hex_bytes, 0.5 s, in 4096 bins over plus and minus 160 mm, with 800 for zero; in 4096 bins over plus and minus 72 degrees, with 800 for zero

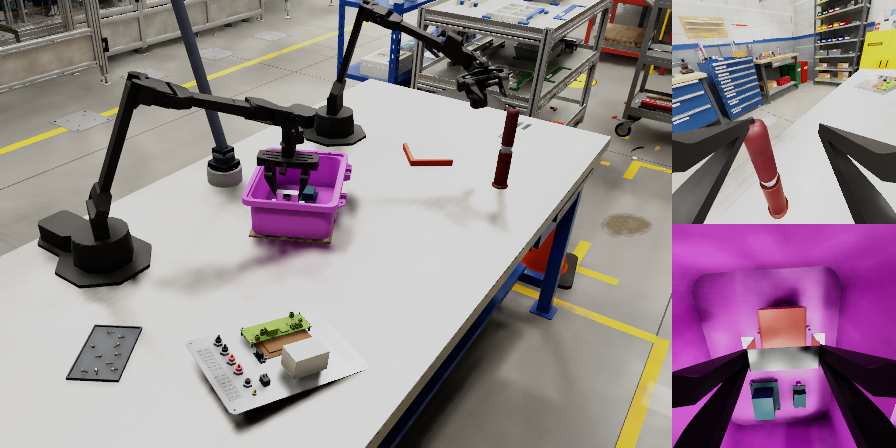R -97 766 1414, -1 100 2, -99 -1 11, 56. L 456 599 1694, 17 21 -96, -98 17 -13, 62. Camera 852, 2 52 86, 100 -3 0

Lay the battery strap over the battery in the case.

8008008008008008004F563867F75A8817A36B70DC
